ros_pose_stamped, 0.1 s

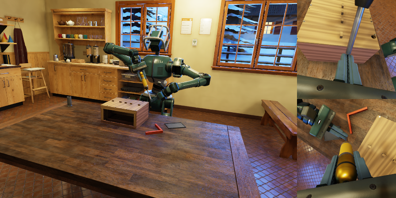R 426 10 1124, 7 44 -90, 62 -73 -31, 31. L 442 101 964, -14 -79 -60, -98 17 0, 2. Base. Camera 1799 502 1369, -92 -29 -27, -32 95 5
right_pose: {position: {x: 0.4258, y: 0.0098, z: 1.1239}, orientation: {x: -0.923, y: -0.311, z: -0.107, w: 0.201}}
right_gripper: {position: 0.0308}
left_pose: {position: {x: 0.4418, y: 0.1007, z: 0.9640}, orientation: {x: 0.575, y: -0.686, z: 0.287, w: 0.341}}
left_gripper: {position: 0.0017}
base: {forward: 0.0000, left: 0.0000, turn_left: 0.000}

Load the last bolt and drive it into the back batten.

right_pose: {position: {x: 0.4257, y: 0.0098, z: 1.1239}, orientation: {x: -0.882, y: -0.412, z: -0.132, w: 0.188}}
right_gripper: {position: 0.0003}
left_pose: {position: {x: 0.4414, y: 0.1000, z: 0.9645}, orientation: {x: 0.574, y: -0.686, z: 0.288, w: 0.342}}
left_gripper: {position: 0.0004}
base: {forward: -0.0001, left: -0.0002, turn_left: 0.000}
